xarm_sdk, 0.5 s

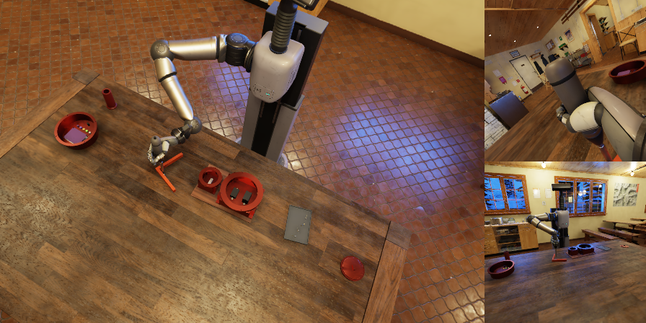R 569 -209 184, 93 31 -21, 31 -95 -1, 0, tips 14 41 100, 18 47 105, 4 46 104, -11 46 104. Base. Camera 977 258 1168, -50 -17 -85, -47 88 10
arm.set_servo_cartesian([568.9, -208.6, 184.5, -177.2, -78.1, 15.4])
arm.set_gripper_position(0)
arm.move_thumb(14.2, 41.0, 100.2)
arm.move_index(17.8, 47.2, 104.6)
arm.move_middle(3.8, 45.9, 104.0)
arm.move_ring(-10.9, 46.0, 103.6)
base.move(0.0, 0.0, 0.0)

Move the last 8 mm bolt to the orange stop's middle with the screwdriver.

arm.set_servo_cartesian([562.7, -208.6, 156.4, -176.3, -77.6, 14.1])
arm.move_thumb(16.9, 48.4, 96.9)
arm.move_index(16.6, 38.2, 100.5)
arm.move_middle(3.9, 45.8, 104.0)
arm.move_ring(-10.9, 45.6, 103.6)
